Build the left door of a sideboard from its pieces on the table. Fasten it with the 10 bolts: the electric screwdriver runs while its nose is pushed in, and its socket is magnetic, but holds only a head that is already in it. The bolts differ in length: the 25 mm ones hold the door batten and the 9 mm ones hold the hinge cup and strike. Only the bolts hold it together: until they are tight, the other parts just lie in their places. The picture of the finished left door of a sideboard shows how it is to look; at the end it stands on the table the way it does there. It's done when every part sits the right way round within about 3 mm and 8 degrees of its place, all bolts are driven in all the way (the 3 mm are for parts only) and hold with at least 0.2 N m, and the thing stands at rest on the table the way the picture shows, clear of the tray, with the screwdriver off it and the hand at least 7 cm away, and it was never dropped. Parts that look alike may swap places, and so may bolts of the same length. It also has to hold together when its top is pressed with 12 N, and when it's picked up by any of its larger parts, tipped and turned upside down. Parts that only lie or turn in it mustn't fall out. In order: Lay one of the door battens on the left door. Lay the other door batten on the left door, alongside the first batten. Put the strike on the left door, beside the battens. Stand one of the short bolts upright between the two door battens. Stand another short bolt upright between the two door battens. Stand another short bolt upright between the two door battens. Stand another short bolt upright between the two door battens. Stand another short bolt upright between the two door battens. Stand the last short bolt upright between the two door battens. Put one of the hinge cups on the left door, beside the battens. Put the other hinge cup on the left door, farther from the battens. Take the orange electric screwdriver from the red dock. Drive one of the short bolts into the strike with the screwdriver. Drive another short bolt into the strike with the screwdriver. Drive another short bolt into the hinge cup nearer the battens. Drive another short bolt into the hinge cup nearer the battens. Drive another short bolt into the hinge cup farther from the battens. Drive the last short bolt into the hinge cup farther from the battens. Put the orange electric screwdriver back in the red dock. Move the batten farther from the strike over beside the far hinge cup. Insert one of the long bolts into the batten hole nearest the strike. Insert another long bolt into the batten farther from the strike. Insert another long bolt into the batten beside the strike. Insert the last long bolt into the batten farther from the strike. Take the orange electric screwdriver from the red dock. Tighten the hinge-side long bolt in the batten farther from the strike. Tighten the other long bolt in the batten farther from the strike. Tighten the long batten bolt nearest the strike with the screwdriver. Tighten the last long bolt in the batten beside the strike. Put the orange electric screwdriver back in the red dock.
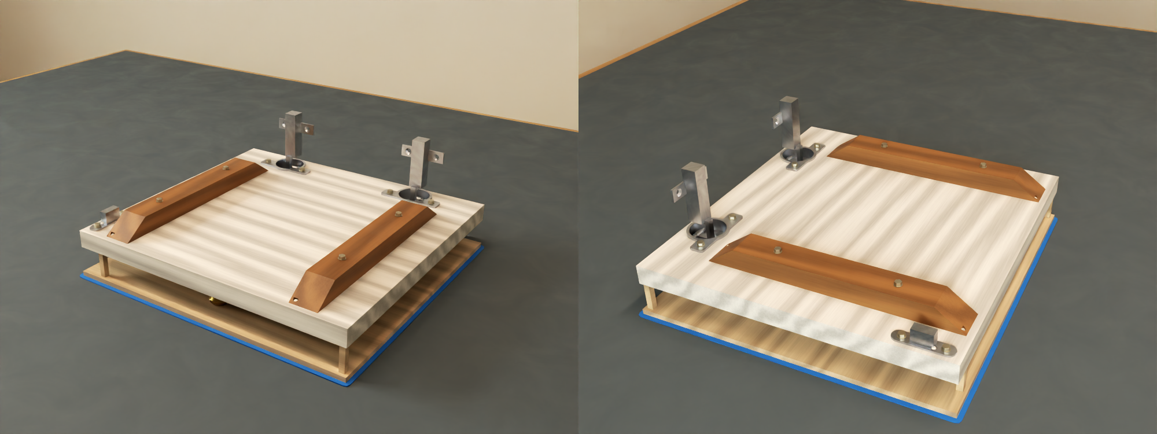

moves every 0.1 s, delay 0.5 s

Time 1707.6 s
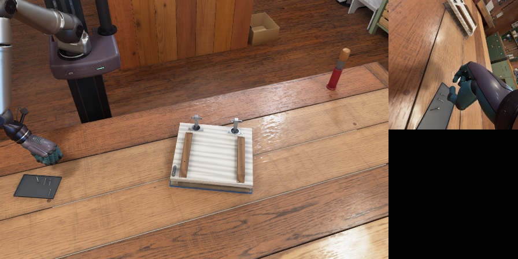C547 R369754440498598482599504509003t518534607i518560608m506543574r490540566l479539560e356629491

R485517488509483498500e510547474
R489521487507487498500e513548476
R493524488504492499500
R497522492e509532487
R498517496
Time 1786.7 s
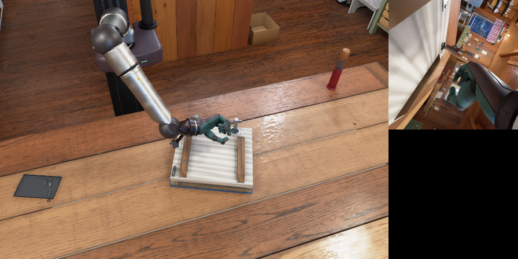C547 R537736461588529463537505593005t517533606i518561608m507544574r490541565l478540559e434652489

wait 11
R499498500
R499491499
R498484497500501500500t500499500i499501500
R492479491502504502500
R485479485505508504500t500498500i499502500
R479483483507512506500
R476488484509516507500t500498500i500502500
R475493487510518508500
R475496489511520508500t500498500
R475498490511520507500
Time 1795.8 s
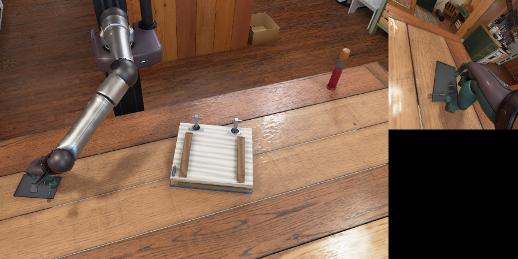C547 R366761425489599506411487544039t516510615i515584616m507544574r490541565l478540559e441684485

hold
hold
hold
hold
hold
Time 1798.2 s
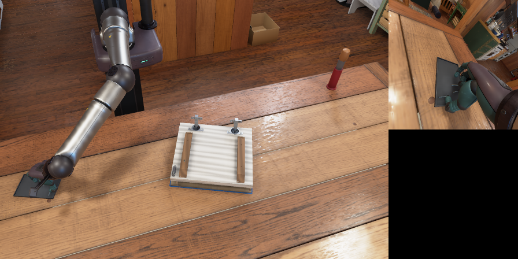C547 R366768426488599506412487545039t516510615i515584616m507544574r490541565l478540559e439688484

R492499502
R493499502
R495497502
R498493501
R501489500t500509492i501490491
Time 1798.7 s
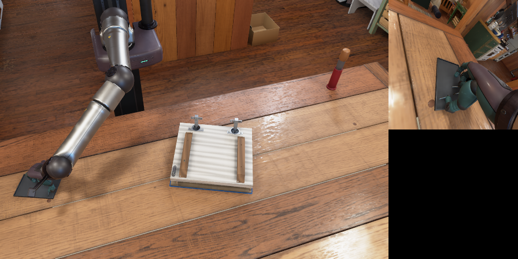C547 R363769427489599506412487545039t516510615i515584616m507544574r490541565l478540559e438688484

R502486500t501512491i501489491
R501486500t501511492i501490493
Rt501507497i501495499
R500495501t500501499i501492498m500500499
Rt500508498i502485495m500500497r500500498l501500498
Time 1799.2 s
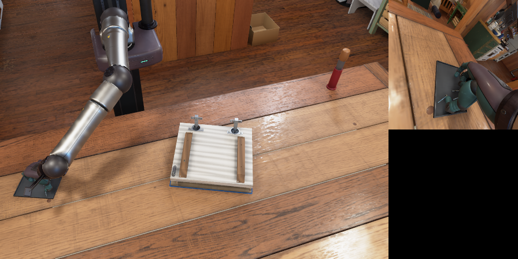C547 R361767427489599506412487545039t516510615i515583616m507544574r490541565l478540559e437687484

Rt502517494i504480490r500500497
Rt500500501i499505502m500500502r500500501l500499501
Rt500495502m499500502r500500502l500500502
Rl500500502
Rm500500501r500500501
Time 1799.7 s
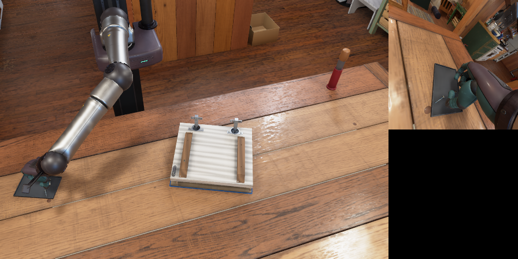C547 R361763427489599506412487545016t516524606i518565606m507544573r490541565l479540559e438685484

hold
hold
hold
hold
hold
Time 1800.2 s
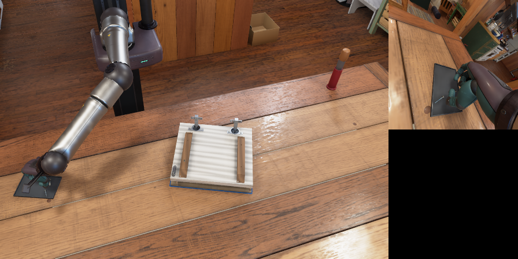C547 R361763427489599506412487545017t517525606i517569608m506544574r490541566l479539559e438685484

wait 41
Re496494499
Re490485498
Re485479498
Re483477498
Re481479499
Re479480500
Re477482501
Re476484502
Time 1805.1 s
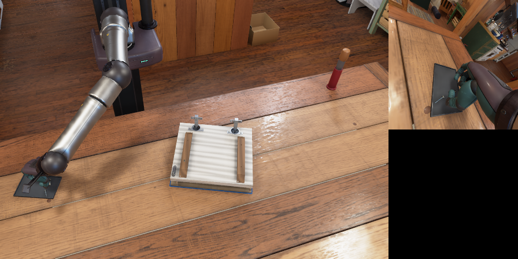C547 R361763427489599506412487545017t517525606i517570608m506544574r490541566l479539560e436681484

Re473484503
Re465480504
Re462479504
Re462479504
Re461479504
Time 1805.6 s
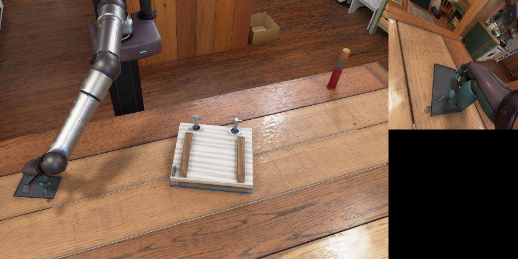C547 R361764427489599506412487545017t517525606i517570608m506544574r490541566l479539560e429674483

Re461479504
Re461479504
Re461479504
Re461479504
Re461479504
Re461479504
Re461479504
Re461479504
Re461479504
Re461479504
Re461479504
Re461479504
Re461479504
Re461479504
Re461479504
Re461479504
Re461479504
Re461479504
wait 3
R501495501499498500500t500503499i500497499m500500499r500500499l500500499
R501490501499497499500t501506498i501495498m500500497r500500497l500500498
R502489500499492499500t501512496i502488495l500500497
R503493500499488499500t502516494i503485493m500500497r500500497
R504497499499483500500t502517493i503485493m500500497r500500497l501500498
R504500499499480500500t502514494i502488495m500500497r500500497l501501498
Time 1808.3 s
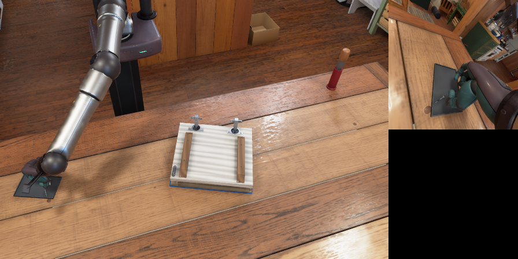C547 R361763427489599506412487545016t517525606i517569607m506544574r490541566l479539559e430673483

R504501498499479499500t501507498i501494500m500500497r500500497l501501498
R504503499500479499500i500494500m500500497r500500497l500500498
R504502499500478499500t498492504i497507505m500500503r500500502l500499502
R503503499500478499500m500500506
R504502498500478498500t499492503r500500503
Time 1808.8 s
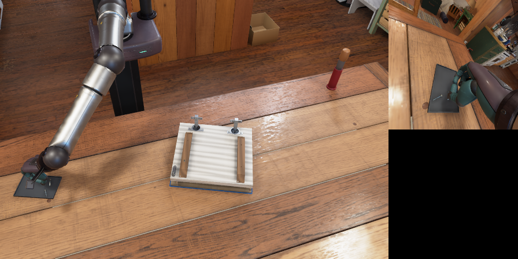C547 R363761426489599503406489531000t519541601i520554601m507544570r490541562l479539556e436666484

R503503499501479498500m500500504r500500502l500500502
R503503499501479498500r500500502
R502504499500479498500r500500502l500500502
R502504499500480498500r500500502l500500502
R502504499500482498500r500500502
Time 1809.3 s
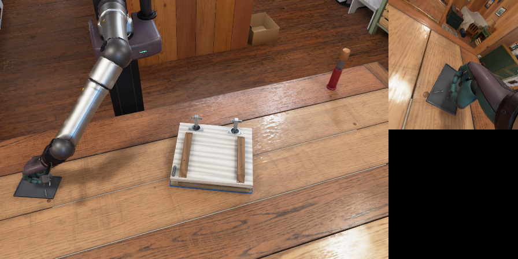C547 R364762425491600500400491498000t517536605i519559607m507544572r490540562l479539556e441660485

R502506499500485498500
R502507499500489498500
R501509500
R501512501500497499500
R500510501500499500500
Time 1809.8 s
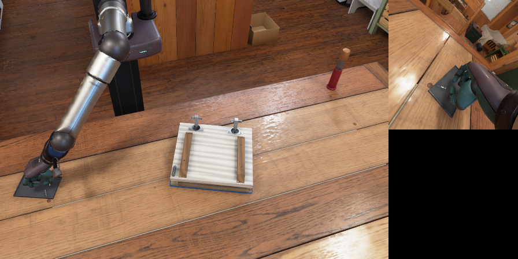C547 R366764424494600499406494467004t517534606i518561608m507543574r490540565l479539559e438655486

hold
hold
hold
hold
hold
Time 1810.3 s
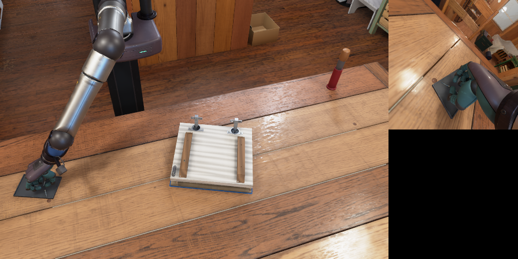C547 R367769424496600499411496456004t517533606i518561608m507543574r490540566l479539560e435656485

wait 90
R500501499
R502504496500499500500
R502506495500498500500
R502507496
R501507498
R500507500
R500505501
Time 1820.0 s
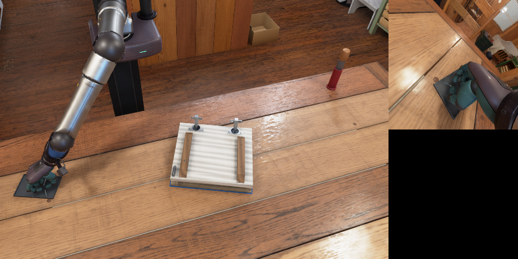C547 R367770423496600499411496455004t517533606i518561608m507543574r490540566l479539560e435657485

R500503501
Rt500500501
Ri499500501
hold
hold
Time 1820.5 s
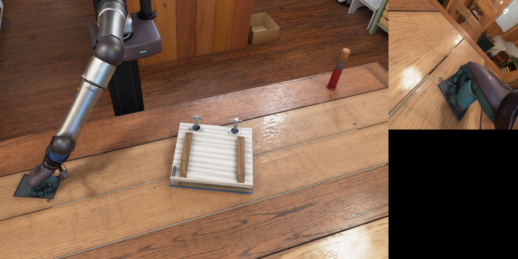C547 R367773422496600499411496454003t517534606i519560607m507543574r490540566l479539560e435660484

Rt501500502
hold
Rt501501501i500498501
Rt501501500i500498500
Rt501503498i501496498m500500497r500500498l500500498
Rt501505498i501495498r500500497
Rm500500497l501500497
Rm500500497r500500497
Rt500502500m500500497r500500497l501501497
Rt500502500i500499500m500500497
Ri500498500m500500497r500500497l500500498
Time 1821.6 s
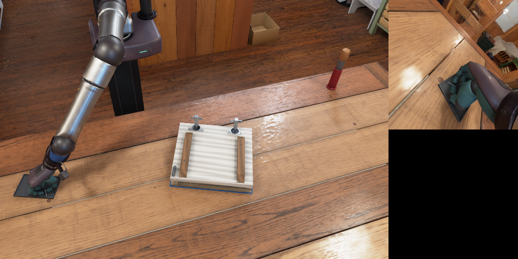C547 R367773422496600499411496454000t518538604i519556606m507543572r490540564l479539558e435660484

R500500501t500502500m500500497l500500498
R500498501m500500497r500501497l500500498
R500496501t500503500i500497500m500500497l500501498
R501493501t500503499r500501498
R501491501i501496499m500501498l500501499
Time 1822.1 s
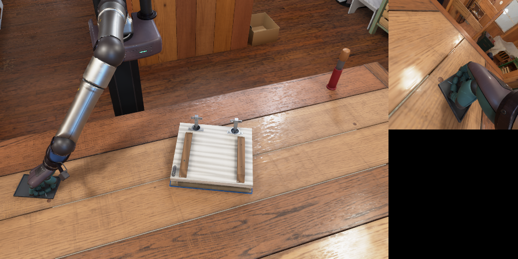C547 R367773422496600499411496454000t518540604i519554605m507544568r490540560l480540554e435660484

R501490501t500504498i501496498r499501499
R500492501
Rl500501499
Rr500501499
hold
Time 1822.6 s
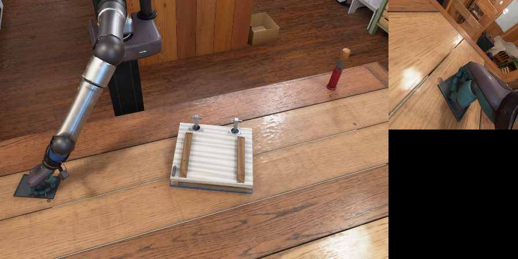C547 R368771422496600499411496454000t518541605i519554607m507544563r490541557l479541552e435658484

hold
hold
hold
hold
hold
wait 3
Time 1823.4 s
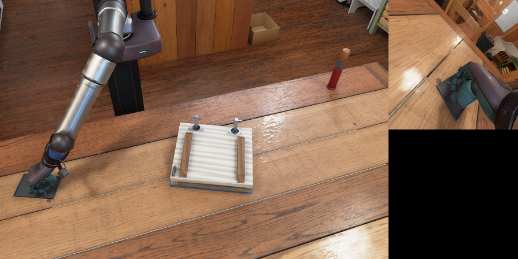C547 R368769422496600499411496454000t518541605i519554607m507545563r490543556l478542551e435657485

Rt500504499
hold
Ri500496497
hold
Ri501495497
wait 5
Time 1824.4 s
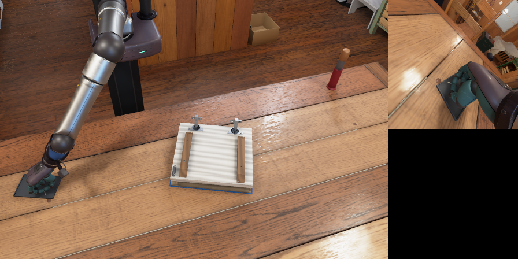C547 R368769422496600499411496454000t518541606i519554607m507545563r490543556l478542551e435657485

hold
hold
hold
hold
hold
hold
Rt501503498
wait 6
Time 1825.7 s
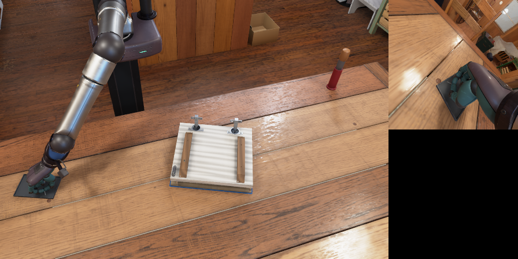C547 R368769422496600499411496454000t518541606i519553607m507545563r490543556l478542551e435657485

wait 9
R500497501t500503499i501496497
R500489501t500502499i501497498
R505481502500499500500m500500501r500500501l500500501
R518475505502495501500t500501500l500499501
R533473508505491502500i500498498m500500502r500500502l500499502
R547476510509486504500m500500502
R554480511511483505500m500500502r500499502
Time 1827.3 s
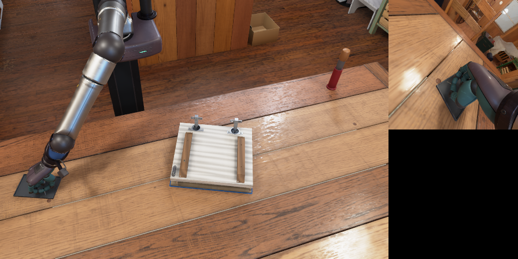C547 R368768422496600499411496454000t518541606i519553607m507545563r490543556l478542551e435656485

R558484513511481506500i500498499m500500502l501499501
R559485514511481507500
R558487514510481507500r500500501l501500501
R558489513510481508500m500499501l500500501
R558490513510481508500
